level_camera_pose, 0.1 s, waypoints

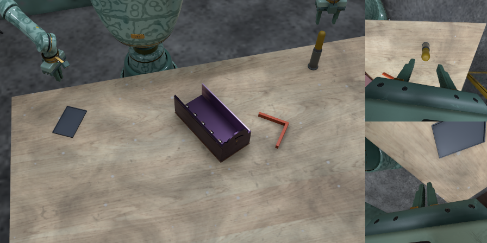R -580 1507 1331, 0 100 0, -40 0 -92, 7. L 554 1345 1470, 0 100 1, 100 0 0, 56. Base. Camera 1621, -2 81 58, 100 3 0
R355877583500600500460500408007 L638836617500600501600500500056 B500500500

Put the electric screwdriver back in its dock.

done
